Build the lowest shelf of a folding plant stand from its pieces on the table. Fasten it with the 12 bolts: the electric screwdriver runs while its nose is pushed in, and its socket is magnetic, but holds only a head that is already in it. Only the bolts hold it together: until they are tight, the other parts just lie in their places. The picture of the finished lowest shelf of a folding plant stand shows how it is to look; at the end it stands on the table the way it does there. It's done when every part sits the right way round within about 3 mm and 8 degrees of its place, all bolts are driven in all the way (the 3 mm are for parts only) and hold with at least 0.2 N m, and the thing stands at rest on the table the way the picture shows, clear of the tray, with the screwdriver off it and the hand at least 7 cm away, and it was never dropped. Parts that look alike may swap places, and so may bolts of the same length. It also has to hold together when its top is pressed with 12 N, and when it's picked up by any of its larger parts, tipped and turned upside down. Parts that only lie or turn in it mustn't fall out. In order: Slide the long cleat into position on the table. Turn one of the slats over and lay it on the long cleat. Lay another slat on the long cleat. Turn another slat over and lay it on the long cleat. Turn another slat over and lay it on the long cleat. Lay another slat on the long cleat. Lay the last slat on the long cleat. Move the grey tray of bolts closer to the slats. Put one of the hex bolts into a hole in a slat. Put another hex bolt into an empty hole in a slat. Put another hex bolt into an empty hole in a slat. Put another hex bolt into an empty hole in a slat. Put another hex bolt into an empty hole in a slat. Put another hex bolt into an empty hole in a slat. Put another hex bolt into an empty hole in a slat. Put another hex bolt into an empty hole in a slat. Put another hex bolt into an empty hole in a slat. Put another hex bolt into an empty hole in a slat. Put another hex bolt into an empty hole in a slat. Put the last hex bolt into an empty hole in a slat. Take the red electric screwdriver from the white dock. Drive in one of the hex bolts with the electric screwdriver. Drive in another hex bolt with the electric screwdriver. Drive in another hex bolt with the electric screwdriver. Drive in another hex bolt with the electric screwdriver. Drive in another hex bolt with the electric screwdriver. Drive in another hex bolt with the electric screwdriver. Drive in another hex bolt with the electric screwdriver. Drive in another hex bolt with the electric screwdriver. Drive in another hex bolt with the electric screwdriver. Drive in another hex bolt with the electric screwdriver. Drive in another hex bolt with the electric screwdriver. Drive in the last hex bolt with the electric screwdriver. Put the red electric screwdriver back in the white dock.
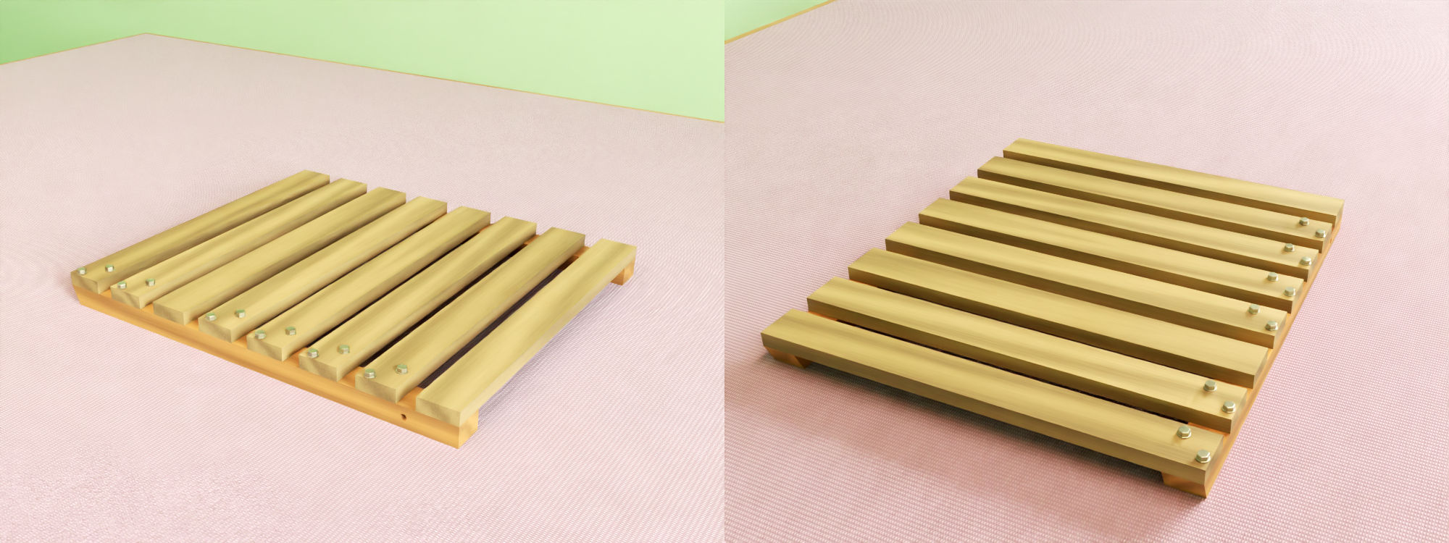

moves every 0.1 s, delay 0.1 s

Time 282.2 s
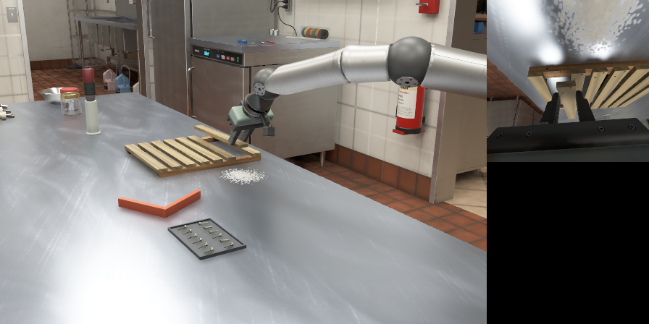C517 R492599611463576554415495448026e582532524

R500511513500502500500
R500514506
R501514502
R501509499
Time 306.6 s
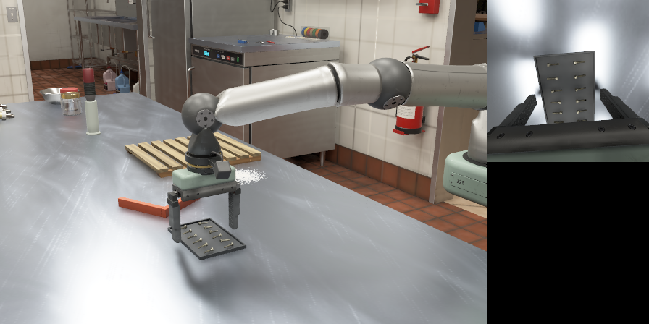C517 R479611485496600500412496452110e567542513

R500505500
R500503500
hold
R500500501500500500460
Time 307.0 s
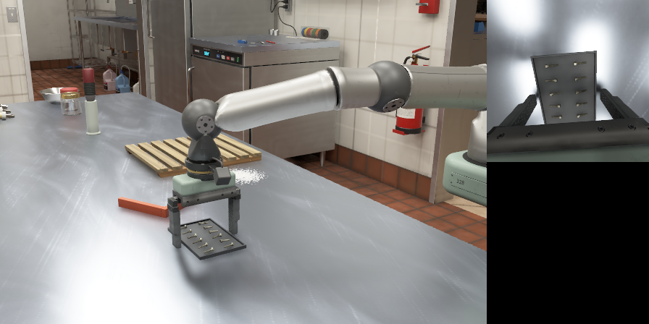C517 R479613485496600500412496452110e567543513

R500500500500500500460
R499500500500500500460
hold
hold
R501500500500500500460
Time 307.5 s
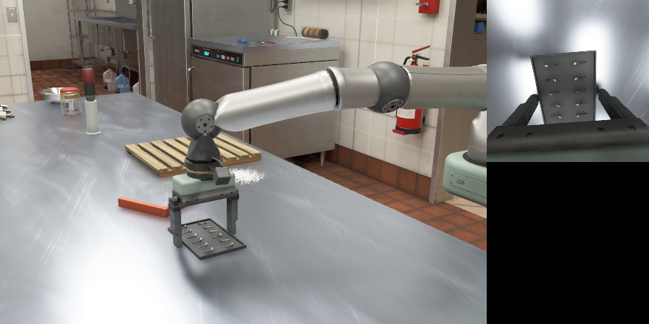C517 R478613486496600500412497452095e567543513

R500500500500500500490
R500500500500500500490
R500500500500500500490
hold
hold
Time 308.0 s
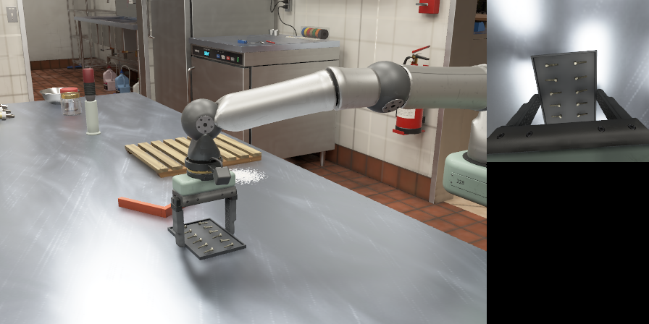C517 R479613486496600500412497452096e567543513

hold
hold
hold
hold
hold
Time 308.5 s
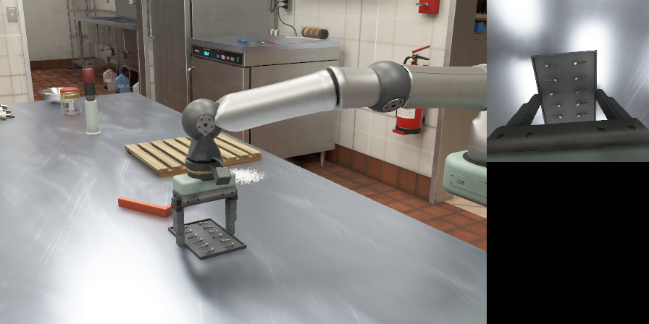C517 R479613486496600500412497452096e567543513

hold
hold
hold
hold
hold
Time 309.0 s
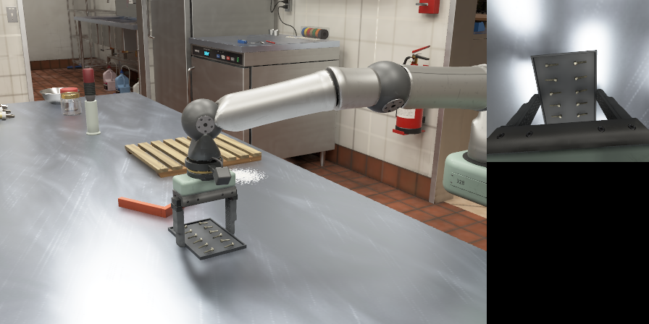C517 R479613486496600500412497452096e567543513

hold
hold
hold
R499492500
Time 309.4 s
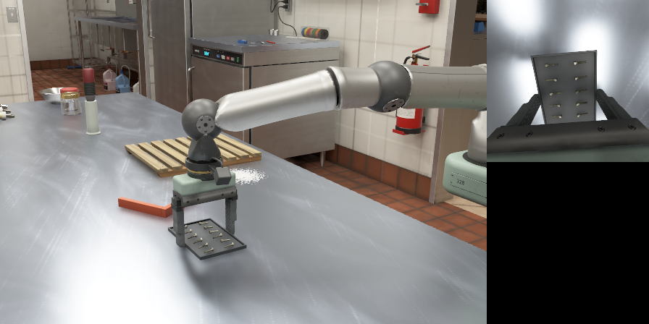C517 R479613486496600500412497452096e567543513

R500484501
R503477508500494501500
R507476517500487501500e514466487
R510483524500484500500
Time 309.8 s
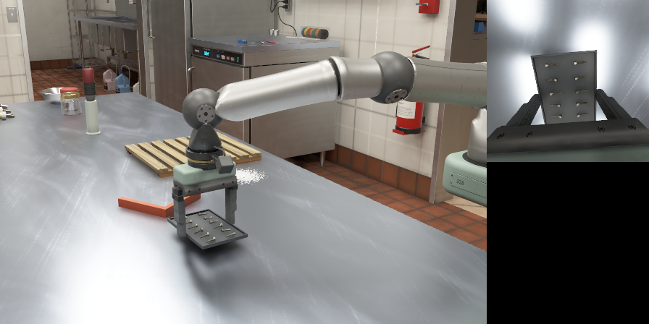C517 R480607488496600500416496446096e568538512

R511491526500483500500
R512496525500483500500
R512495525500483500500
R511496526500483500500
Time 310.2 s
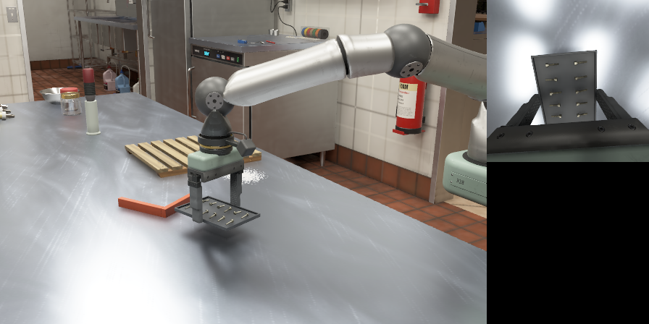C517 R485605499496600498433496426096e574525509

R511497527500483500500
R511497527501483500500
R510496528501483500500
R510496526500483500500
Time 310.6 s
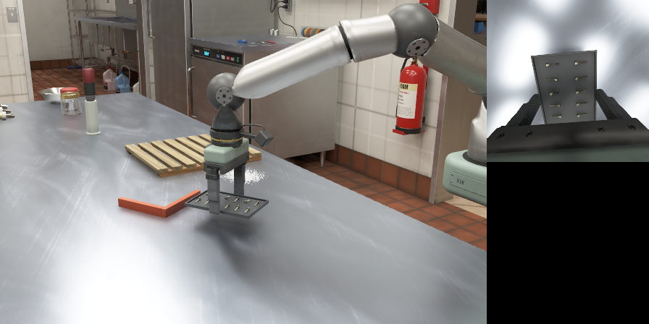C517 R491605511496600498455496411096e576516511

R511496527500483500500
R512496526500483500500
R512497526500483499500
R511497527500483499500e502488510
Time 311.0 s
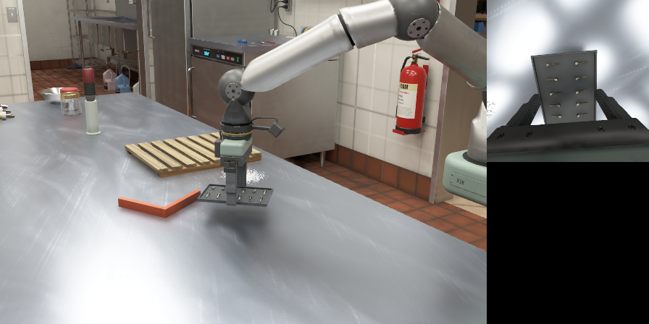C517 R497605523497600497481496402096e578508516

R511497527500482500500
R511497526500483500500
R511497527500483500500
R510498527500483500500
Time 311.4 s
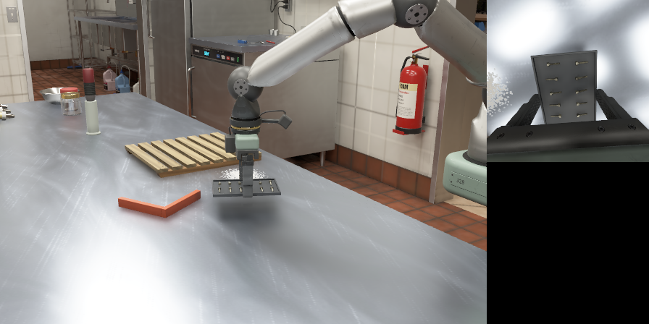C517 R503605535499600496508496400096e578503521

R511498527500483500500
R511500526500483500500
R510501524500484500500
R508502520501488500500
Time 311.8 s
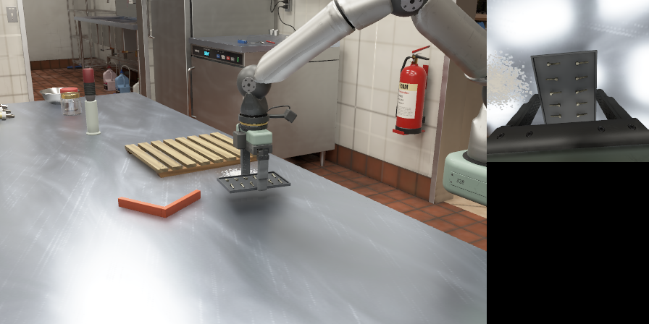C517 R508606548500600496535496406096e579498529

R506503514500492500500
R504504508500494500500
R503504505500497500500
R501505501500499500500
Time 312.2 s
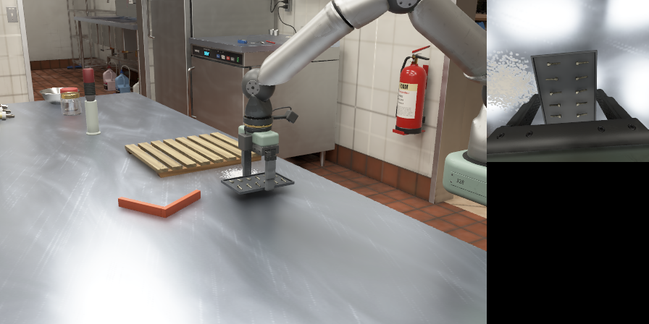C517 R511609554500600496546496411096e578497533

R500505500
R500505500
R500505501
R500502501500499500500
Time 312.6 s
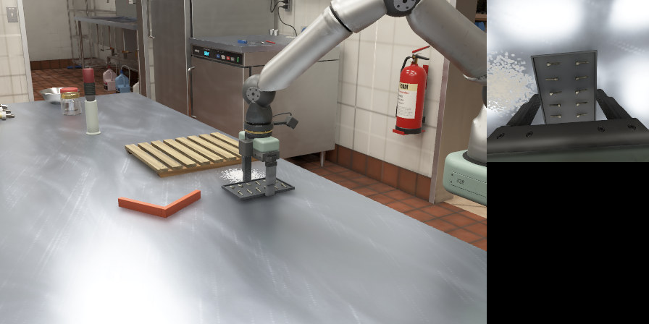C517 R511612554500600496546496411096e577498534

hold
hold
R500497500
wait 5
R500500500500500500514
hold
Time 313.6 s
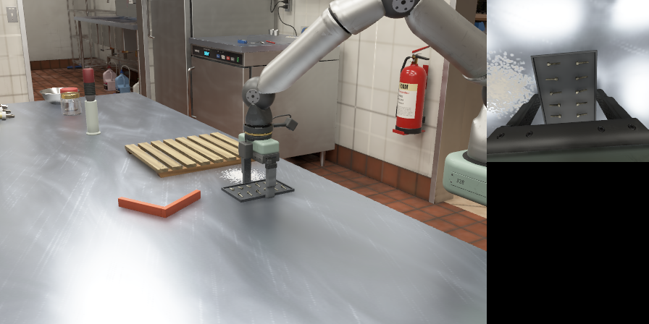C517 R511613554500600496547496412096e576499534

R500499499
R501492499
R501484500
R501481500
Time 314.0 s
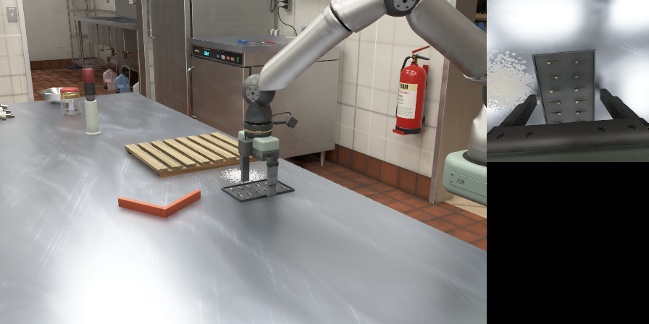C517 R511610554500600496547497412110e577498534

R500483500
R500489500
R500496500
hold
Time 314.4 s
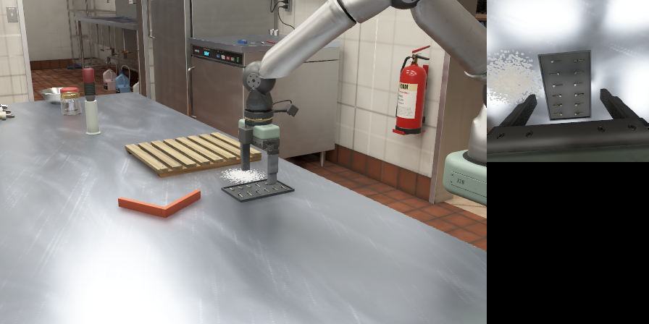C517 R511604554500600496547496412110e579494534

hold
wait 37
R500498500
R500495500
R500492500
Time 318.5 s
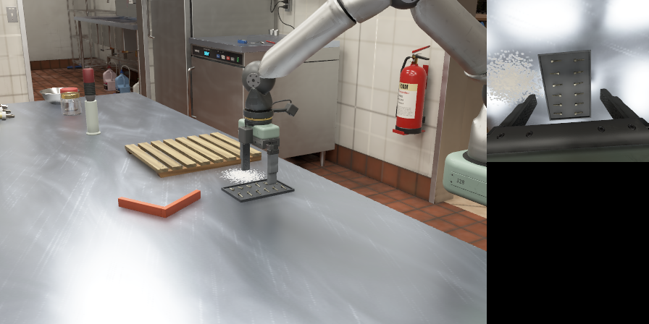C517 R511604554500600496547496412110e580494534

R500491500e504497496
R501494500
R501498500
hold
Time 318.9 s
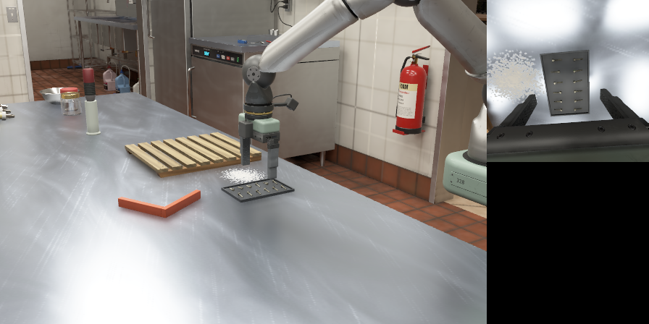C517 R511601554500600496547496412110e581493533

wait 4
B500499500
B500493500
B500484500
B500475500
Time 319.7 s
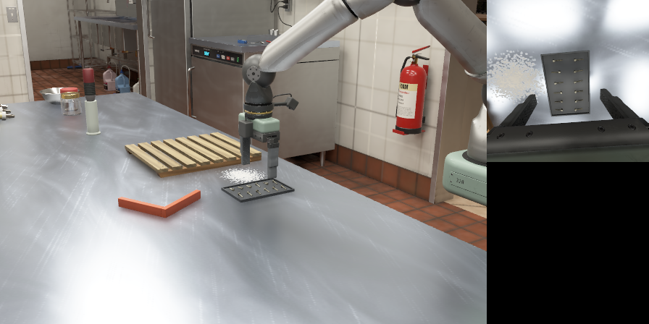C517 R511600554500600496547497412110e580493534

B500466499
B500458499
B500451499
B500445500
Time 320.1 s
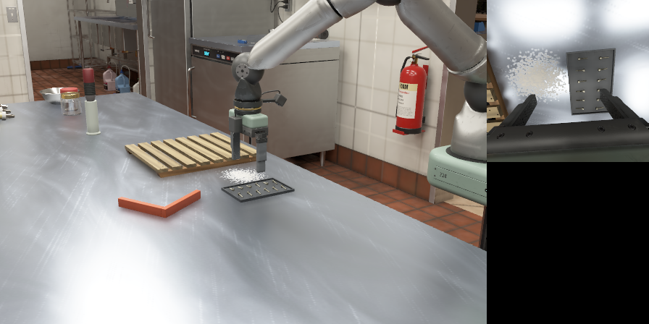C517 R504601567500600496547497412110e573493547

B500440500
B501436499
B501434499
B500433499
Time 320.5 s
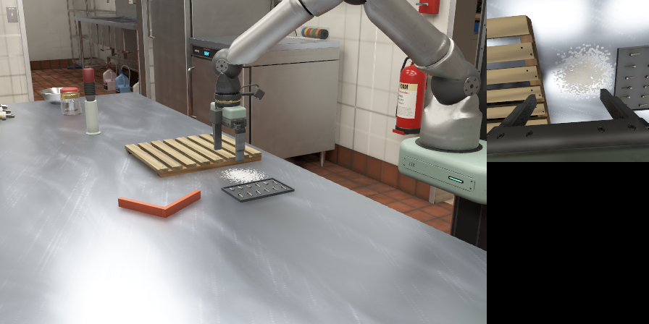C517 R490600590500600496547496412110e560493570

B500433499
B501434499
B501436499
B500440500
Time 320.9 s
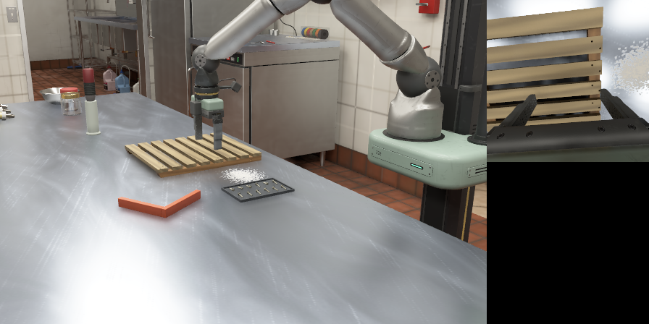C517 R475600617500600496546496411110e545493596

B500445500
B501451499
B501457499
B500465500
